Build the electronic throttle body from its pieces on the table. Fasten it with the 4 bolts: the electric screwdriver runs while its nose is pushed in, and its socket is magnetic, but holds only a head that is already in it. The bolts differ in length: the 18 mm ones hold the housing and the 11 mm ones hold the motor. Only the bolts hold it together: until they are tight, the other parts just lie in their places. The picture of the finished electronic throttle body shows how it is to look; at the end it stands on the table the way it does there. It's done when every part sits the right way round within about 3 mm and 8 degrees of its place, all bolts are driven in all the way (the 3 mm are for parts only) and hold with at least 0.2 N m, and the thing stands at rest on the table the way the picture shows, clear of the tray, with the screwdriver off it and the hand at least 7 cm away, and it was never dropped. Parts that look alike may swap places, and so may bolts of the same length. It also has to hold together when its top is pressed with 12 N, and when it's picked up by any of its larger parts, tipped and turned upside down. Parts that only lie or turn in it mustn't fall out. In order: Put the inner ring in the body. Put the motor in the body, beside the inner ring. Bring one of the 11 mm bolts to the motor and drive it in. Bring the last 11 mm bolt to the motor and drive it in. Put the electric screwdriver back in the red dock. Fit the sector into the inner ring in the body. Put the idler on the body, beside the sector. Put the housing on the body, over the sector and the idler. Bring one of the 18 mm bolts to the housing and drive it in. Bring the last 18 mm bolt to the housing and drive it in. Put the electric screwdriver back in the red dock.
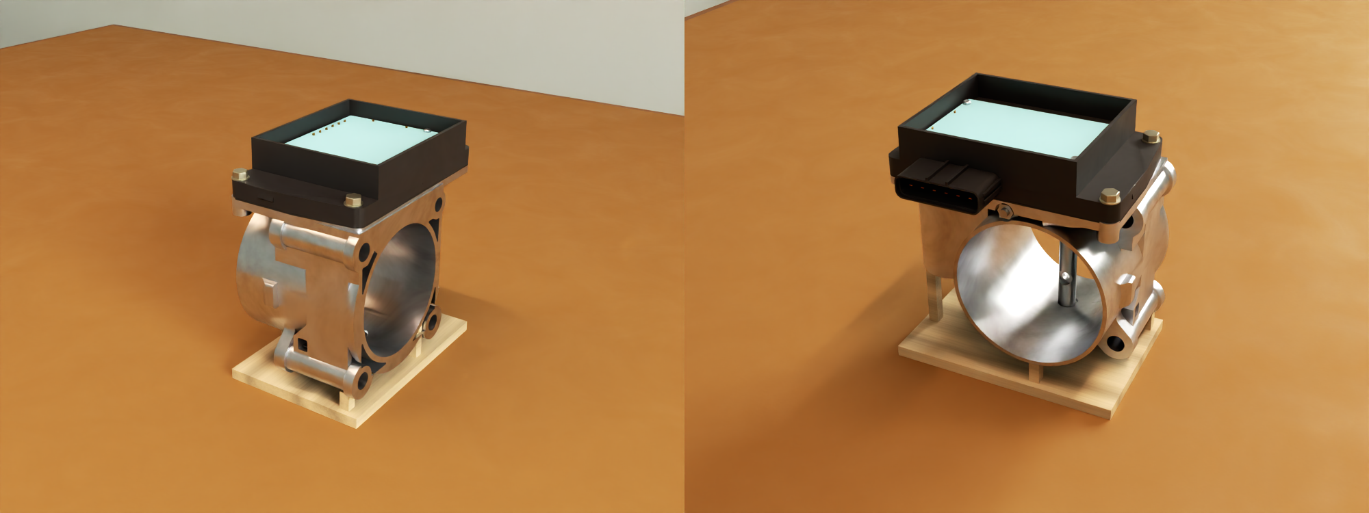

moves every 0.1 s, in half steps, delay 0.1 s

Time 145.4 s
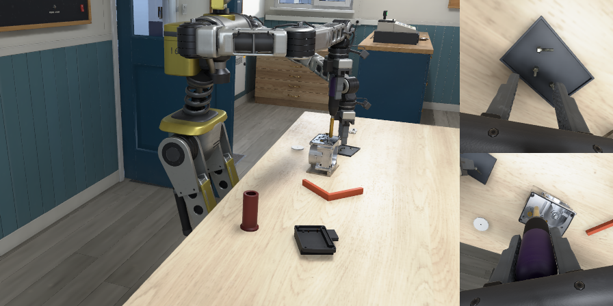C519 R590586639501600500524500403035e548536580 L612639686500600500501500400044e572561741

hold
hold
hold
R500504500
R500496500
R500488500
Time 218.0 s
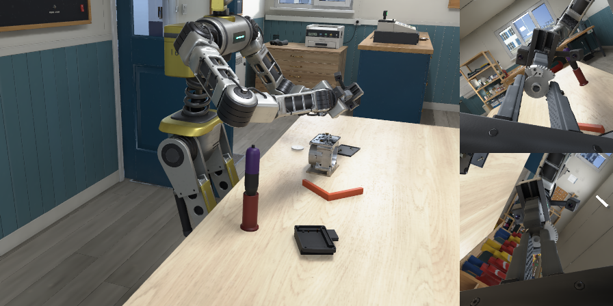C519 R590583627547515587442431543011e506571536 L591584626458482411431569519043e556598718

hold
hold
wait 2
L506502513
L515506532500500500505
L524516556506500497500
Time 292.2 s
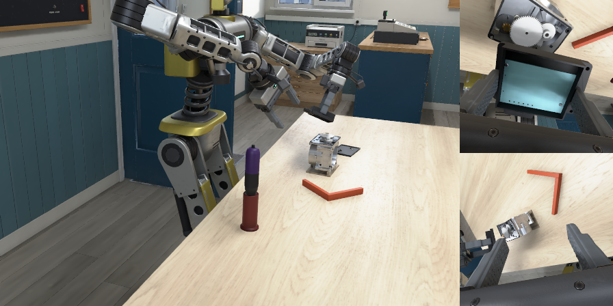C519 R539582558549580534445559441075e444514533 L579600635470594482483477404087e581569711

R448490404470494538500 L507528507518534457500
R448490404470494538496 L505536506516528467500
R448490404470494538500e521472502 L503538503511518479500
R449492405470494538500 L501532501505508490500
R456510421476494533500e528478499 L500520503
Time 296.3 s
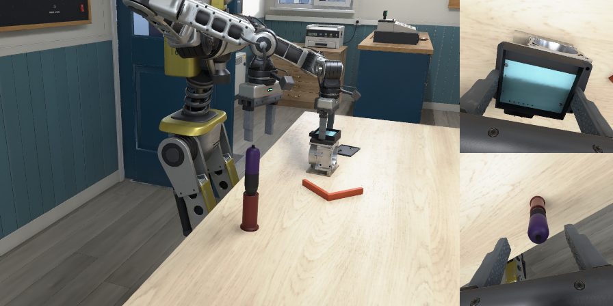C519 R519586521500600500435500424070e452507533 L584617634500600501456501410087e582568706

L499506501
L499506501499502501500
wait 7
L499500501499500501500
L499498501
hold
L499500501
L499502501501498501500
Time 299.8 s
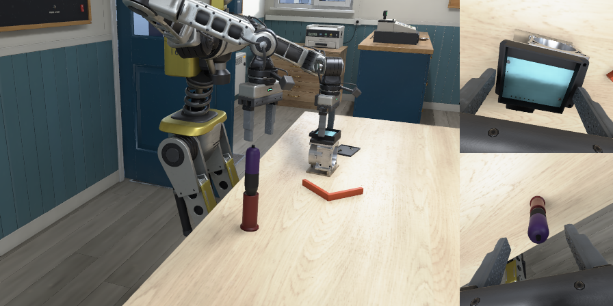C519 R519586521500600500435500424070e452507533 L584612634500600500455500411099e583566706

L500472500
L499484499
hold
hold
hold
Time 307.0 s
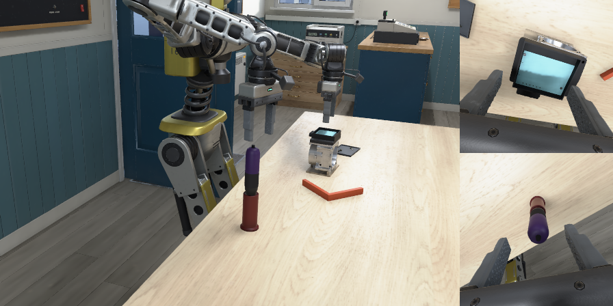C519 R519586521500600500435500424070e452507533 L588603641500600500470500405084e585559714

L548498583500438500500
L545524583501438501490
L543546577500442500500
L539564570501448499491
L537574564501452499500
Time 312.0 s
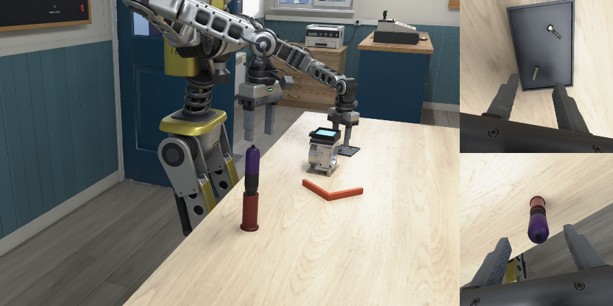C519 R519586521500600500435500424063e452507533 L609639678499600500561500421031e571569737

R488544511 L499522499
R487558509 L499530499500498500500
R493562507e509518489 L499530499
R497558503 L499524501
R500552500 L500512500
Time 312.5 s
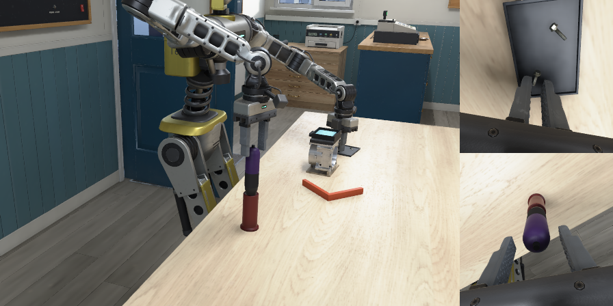C519 R516600524500600500435500424056e454512530 L608646678499600500562501422014e571572736

R500550500 L500504500500500500503
R501540499
R503526500
R501512501 L500502500500500500496
hold
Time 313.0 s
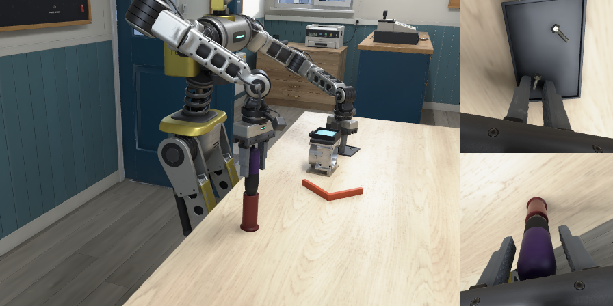C519 R517610524500600500435500424056e455518527 L608646678499600500562501422016e571572736

L500502500
R500500500500500500460 L500502500500500500488
R500500500500500500460
R500500500500500500460
R501500501500500500490
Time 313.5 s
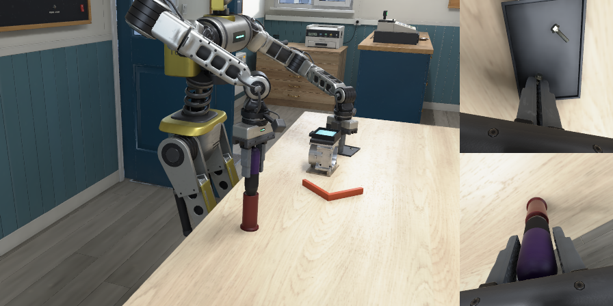C519 R516610523500600500435500424035e455518528 L608646678500600500562500422003e571572736

R501500501500500500490
R501500501500500500490
hold
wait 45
Re494506500
Re485524498
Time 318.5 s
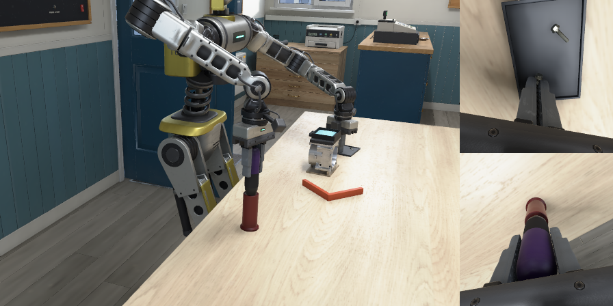C519 R516610524500600499435499424035e455519527 L608646678500600500562500422003e571572736

Re479536498
Re482536498
Re485532498
Re486528499
Re490524501
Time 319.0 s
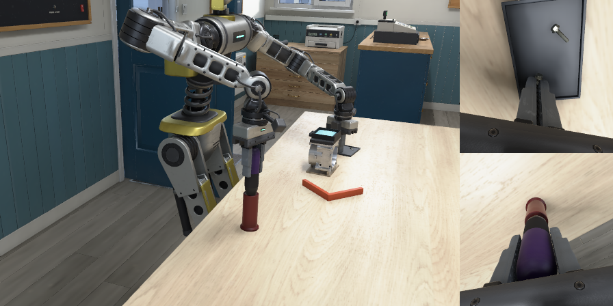C519 R516610524500600499435499424035e450528527 L608646678500600500562500422003e571572736

Re490520501 Le503496500
hold
Re494516500
hold
R503500500e494516500
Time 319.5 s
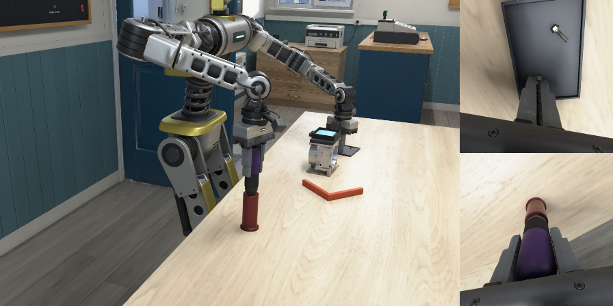C519 R516610524499600499435499424035e449532527 L608646678500600500562500422003e571571736

hold
Re496512501
hold
Re493512501
Le500494497
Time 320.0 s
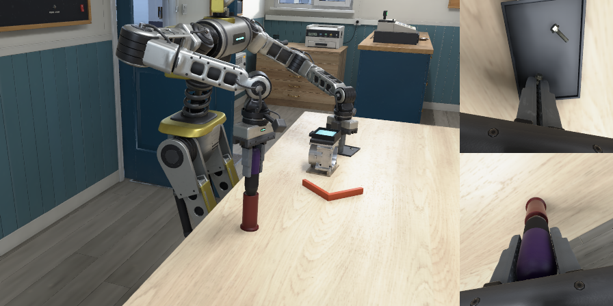C519 R516610524499600499435499424035e448536527 L608646678500600500562500422003e571572736

Re496510501
Le500496497
Re496508501
Le499494496
Re496508501
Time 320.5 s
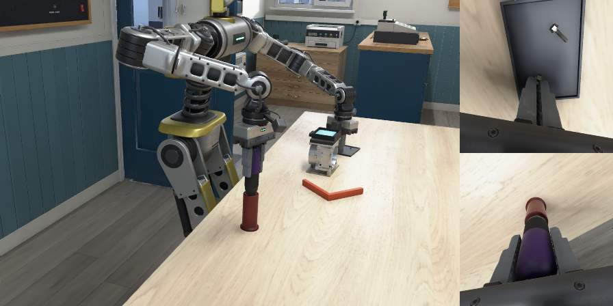C519 R516610524499600499435499424035e448536527 L608646678499600500562501422003e571572736

Le499496499
Re496506501
hold
hold
hold
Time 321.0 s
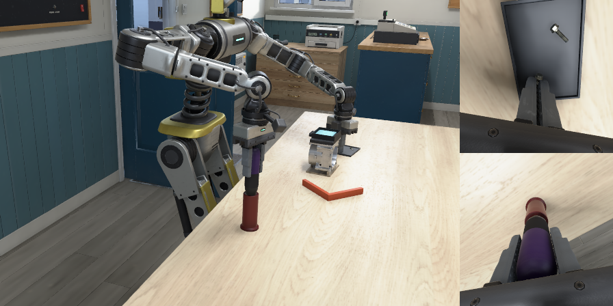C519 R516610524499600499435499424035e447537527 L608646678500600500562500422003e571572736

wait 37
R503496500 L500498500
R501478501 L499482499
R501452501 L497460497496504498500
R499422499 L492440491489516497500
R500404500 L485430481482528495500
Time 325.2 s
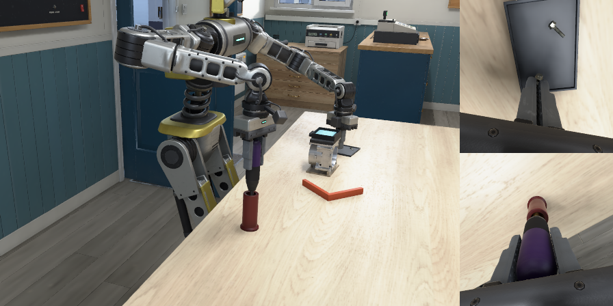C519 R517601524500600499435499424035e446536528 L607639677501600496558497419003e571569740

R501398504500502500500 L476436473476538495500
R508404515500508500500 L470448470471544491500
R521420541500524500500 L470454467469548487500
R535440565500538500500 L470456467471548486500
R544460579501548501500 L470460467470546484500
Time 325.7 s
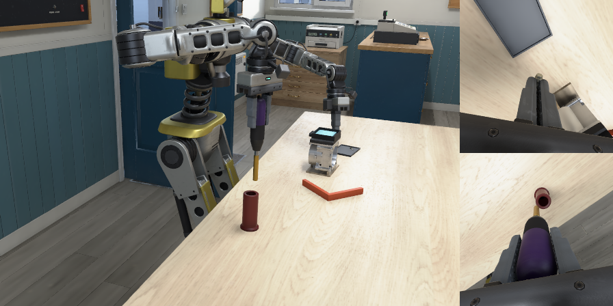C519 R521578532500600499423500436035e451538526 L600624669504595471519470406003e566564749

R548472586501552501500 L470462467470544482500
R548478589500554500500 L469464469471542477500
R548478589500556500500e600520488 L470466470469542474500
R548478589501556499500e601500495 L470468470470542473500
R548478589501556499500e599482502 L470470470470540470500
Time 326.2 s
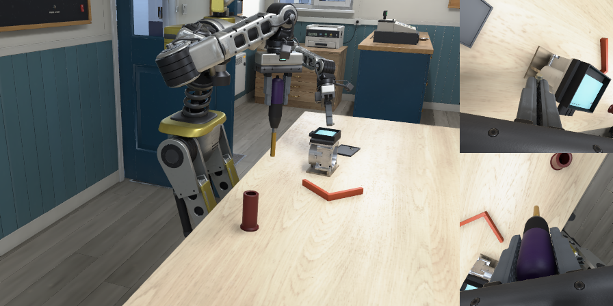C519 R534571556500600500402500481035e477544522 L592614660506582443473447420003e559559756

R548478589501556501500e597468509 L467472470470538467500
R548476589501556501500e594450517 L470470470471536465500e481490517
R547478590500556500500e587438524 L470476470472532463500
R548478589500556500500e582436534 L469478472472530460500
R549474590501554499500 L469474472471530459500
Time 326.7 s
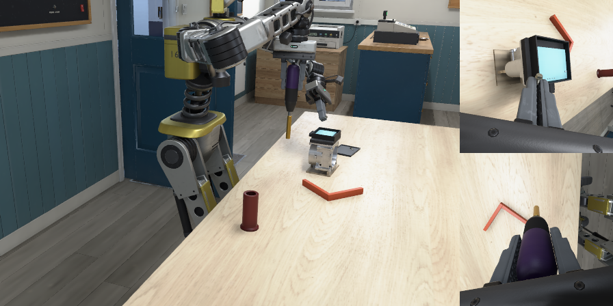C519 R547566580499600499405500532035e503531528 L584607652508561422432446450003e554558761

R548476589501554499500 L467478470472528458500
R549478590500556500500e581460556 L469482472474524456500
R548480589500556500500 L469484472474522456500
R543480583501550499500 L472488475474518459500e483534499
R540480574501546499500 L473490476477516459500
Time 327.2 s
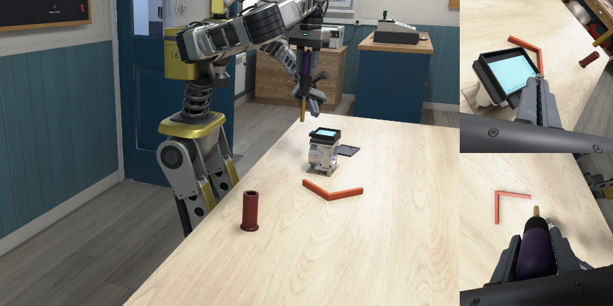C519 R560560604499600499433500574035e524520544 L575602644509536407407469479003e551562762

R542480576501548499500 L475494469478514458500
R544480581500550500500 L474496456475512455500
R543484580500548500500 L481500447478508464500
R538494568500542500500 L491504443488504478500
R526508544501530499500 L497504449496504490500
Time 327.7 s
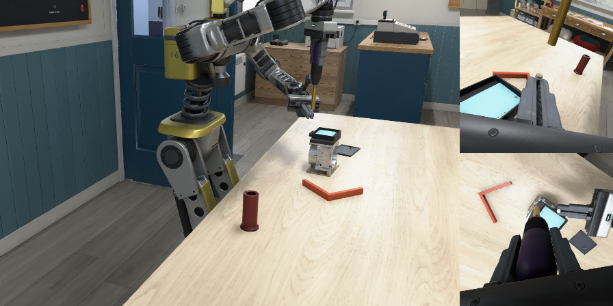C519 R571557625499600499470500596035e537514563 L570602632509515402400498491003e544584754

R513518520501514499500e508500515 L500504465
R503516506 L498502480
R500506500
hold
hold
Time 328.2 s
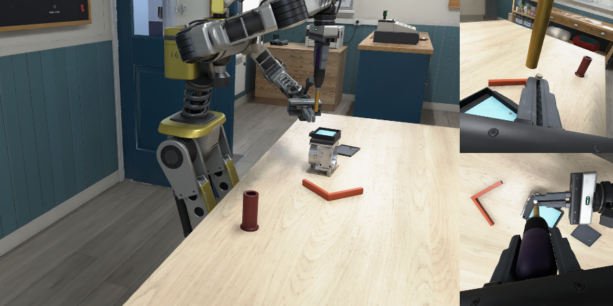C519 R573560628499600500476500597035e538515565 L570602627508515401400500492003e549584750

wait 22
R497498500
R489502499
R480504499
R485506498 L500500500
R494508500
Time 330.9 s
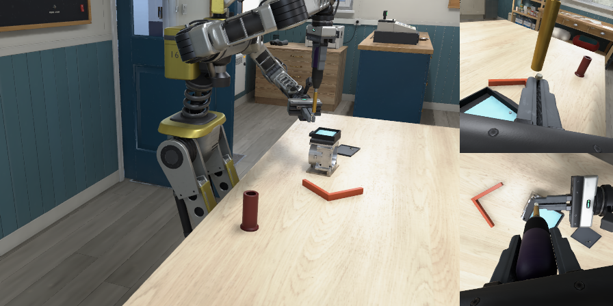C519 R570561627500600500476500597035e537515563 L570602627508515401400500492003e549584750

R500508500
R500506500
hold
R500500500
hold
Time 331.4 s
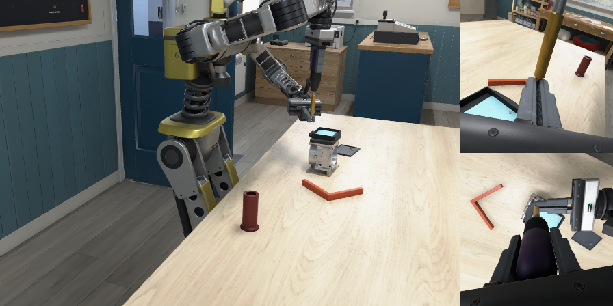C519 R570563627500600500476500597035e537516563 L570602627508515401400500492003e549584750

hold
hold
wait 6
L500502500500500500514
L500502500500500500513
hold
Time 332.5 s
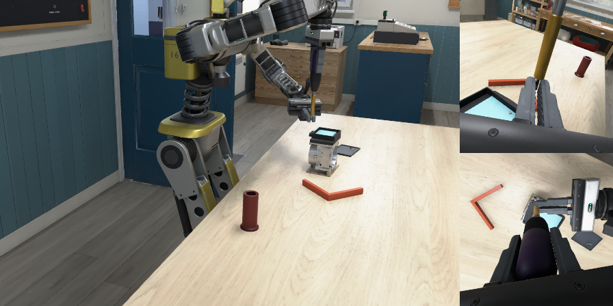C519 R570563627499600500476500597035e537516563 L570602627508515401400500492017e549584750

hold
L500498503500500500515
L498498510
L498496521500500500540
L498494534
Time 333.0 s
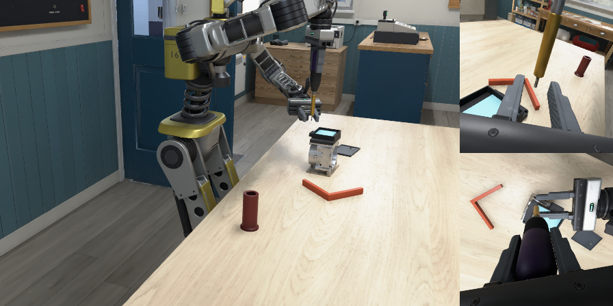C519 R570563627499600500476500597035e537516563 L570602629508515401400500492059e546584752

R500500500 L497494541500500500522
R500514494 L497494541
R502532487 L497494535500500500508
R504546486 L497496524
R503552489 L498498515
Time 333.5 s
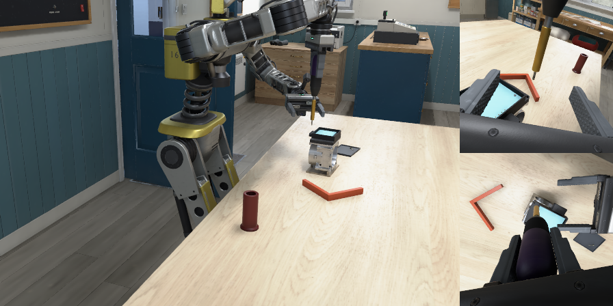C519 R571569625500600500476500597035e538520561 L569600639508515401400499492090e537582759

R503542494 L500498508
R500528500
R500512500
hold
hold
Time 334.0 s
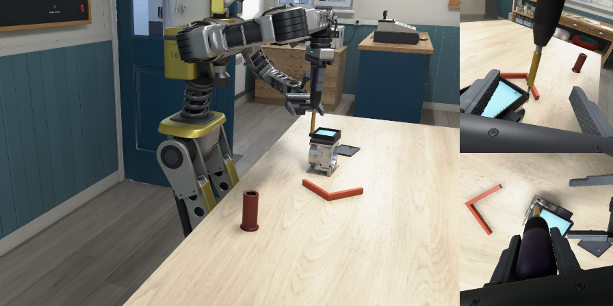C519 R571577625499600500476500597035e538524560 L569600640508515401400499492090e535582759

hold
hold
hold
hold
hold
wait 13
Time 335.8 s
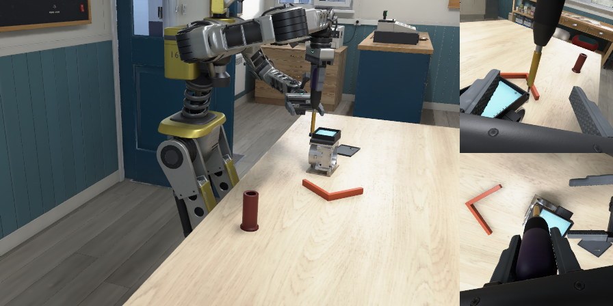C519 R571577625499600500476500597035e538523560 L569600640508515401400499492090e536582759

hold
hold
hold
hold
hold
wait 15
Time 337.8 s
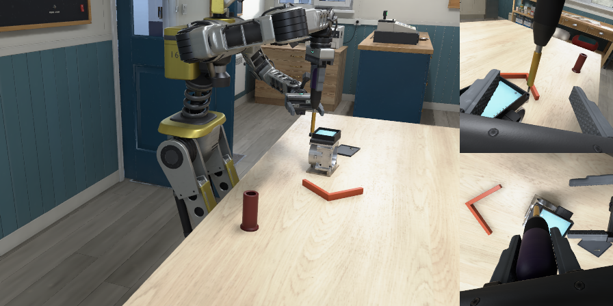C519 R571577625499600500476500597035e538523560 L569600640508515401400499492090e536582759

hold
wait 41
R499498501
R499500501e499494499
R499504501
R497504500
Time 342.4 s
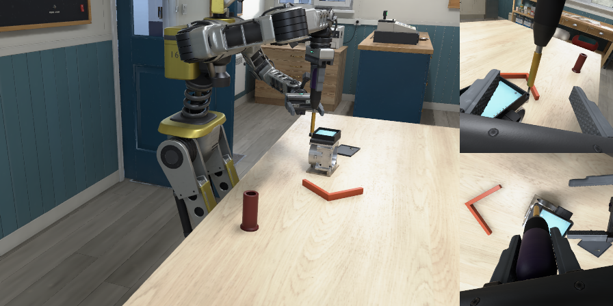C519 R571577625500600500476500597035e538523560 L569600640508515401400499492090e535582759

R499506499
R500506500
L500500500
hold
R500498500
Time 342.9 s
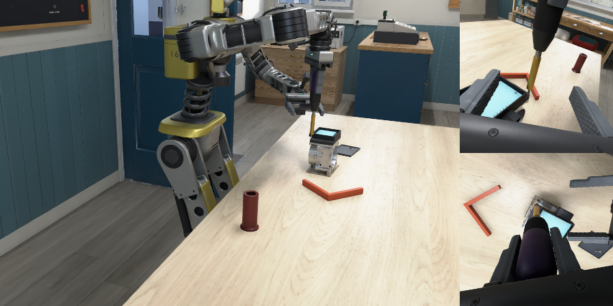C519 R571579625499600500476500597035e538524560 L569600640508515401400499492090e535582759

hold
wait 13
R500500500 L503500503501498504503
R500504500 L510502508505496514500
R500506500 L516502512510492529493
R500508500 L523502517515490543500
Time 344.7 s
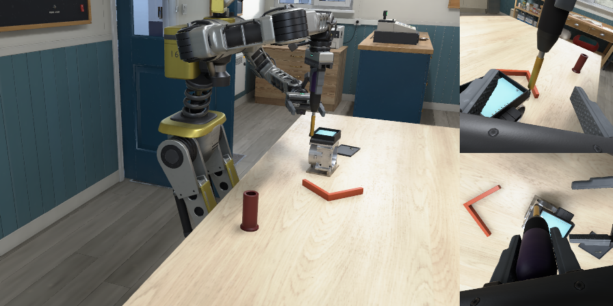C519 R571580625500600500476500597035e539524560 L571600641509519402401488488086e540576761

R500510500 L529502523519486550496
R500512500 L533504524519484553500
R500510500 L533506524520480555497
R500510500 L534508526520478555500
R500508500 L535508527520476555497
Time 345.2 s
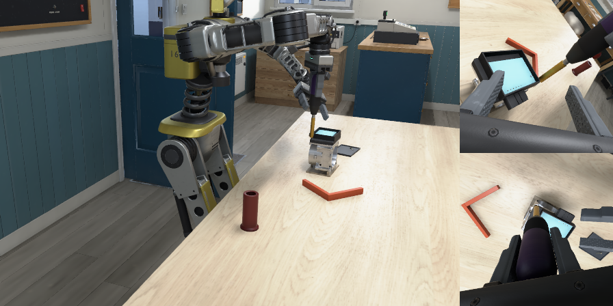C519 R571582625500600500476500597035e539525560 L579602648510541409421447468079e552557762

L533510527520474555500
R500508500 L534510526519470553497
L534512526520468552500
R500508500 L533514527520466549497
L533516527520464546500
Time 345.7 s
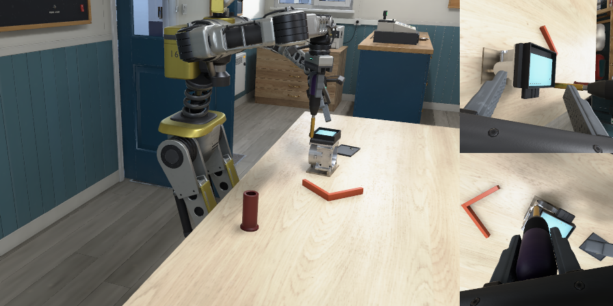C519 R571582625499600500476500597035e539526560 L588605655508561421466428440070e554554762

R500508500 L533518527520462546497
L533518527521460543500
R500508500 L534518529522458542497
L534518529521456541500
R500508500 L533520527521454538497
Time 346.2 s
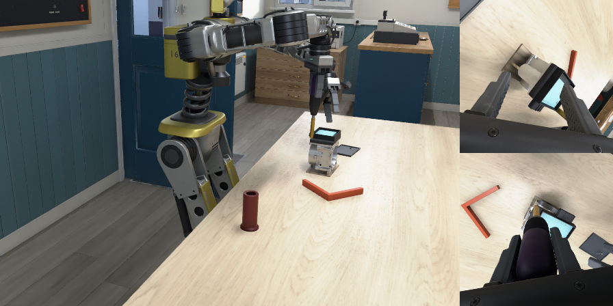C519 R571582625500600500476500597035e539526560 L597610663506578438522438424064e558555759

L533524527521452535500
R500510500 L533524527521452532497
L534524529523450531500
L535524527523448528497
L533526527523448525500
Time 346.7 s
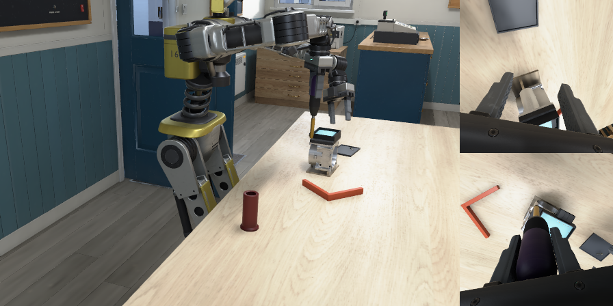C519 R571582625500600500476500597035e539526560 L606616670505591458570467437055e564558753

L531528528521446524497
R499508499 L533530530522444521500
L533530530523444517496
R500510500 L533530527523444514500
L533534527523444514500
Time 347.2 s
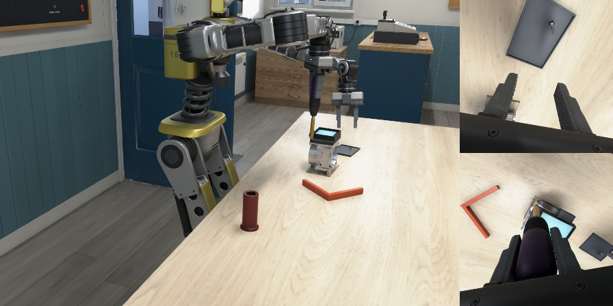C519 R571583625500600500476500597035e539526560 L615624678503598481597492478048e570561746

L533536530524444511500e524508467
L530538527521448508496
L524546521518458505500
R500508500 L515550513513470505500
R500510500 L508542506507486502500
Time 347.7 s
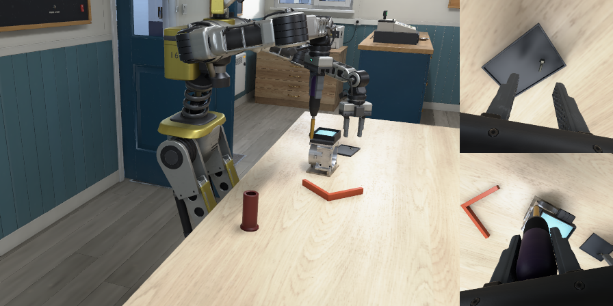C519 R571583625500600500476500597035e539526560 L622636684500600499598501520044e575565737

L503528503503496500500
hold
L500504500
R500510500
hold
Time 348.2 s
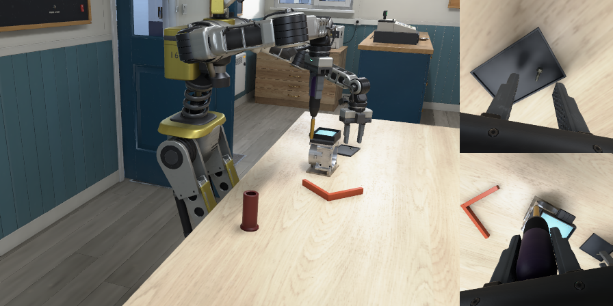C519 R571583625500600500476500597035e539527560 L622639685499600500598500522044e575567736

hold
hold
hold
hold
hold
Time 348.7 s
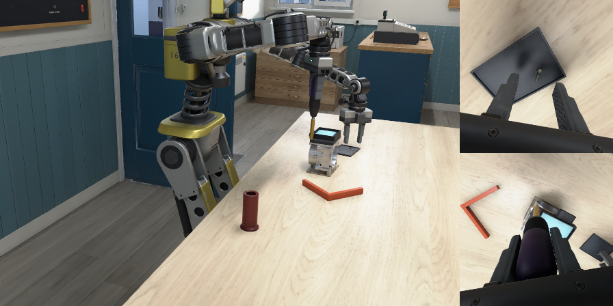C519 R571583625500600500476500597035e539527560 L622639685500600500598500522044e575567736

hold
hold
hold
hold
hold
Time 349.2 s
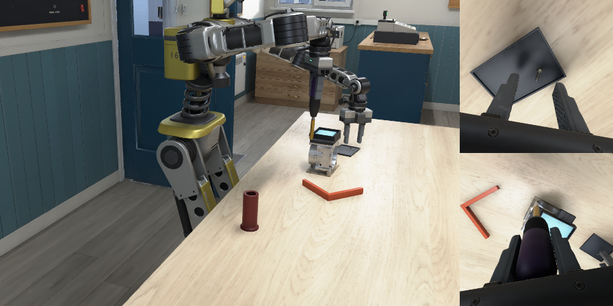C519 R571583625500600500476500597035e539527560 L622639685500600500598500522044e575567736

hold
hold
hold
hold
hold
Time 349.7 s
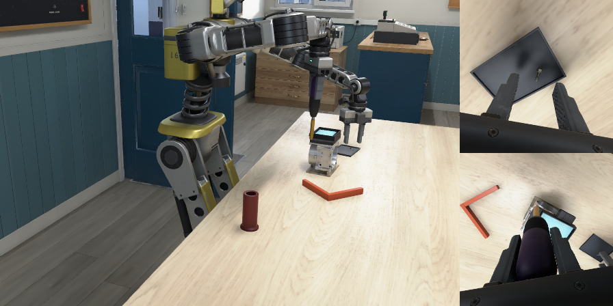C519 R571583625500600500476500597035e539527560 L622639685500600500598500522044e575567736

hold
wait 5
R500502500
R500494500e499490499
R500486500
R500482500
